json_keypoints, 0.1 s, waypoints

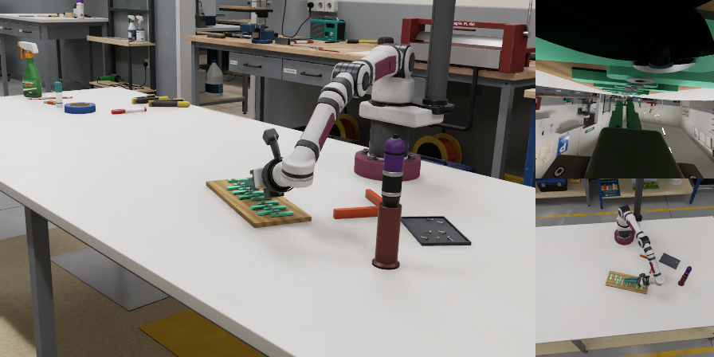R 437 -29 804, -30 -88 -36, 95 -32 0, 6. Camera 1346 1030 1213, -64 -71 -27, -75 66 2
{"arm": {"points": [473.7, 77.1, 846.9, 425.1, -24.7, 804.0, 449.8, -33.1, 804.0]}}

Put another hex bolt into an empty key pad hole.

{"arm": {"points": [474.8, 76.8, 844.5, 427.9, -25.2, 800.6, 450.3, -32.8, 800.6]}}
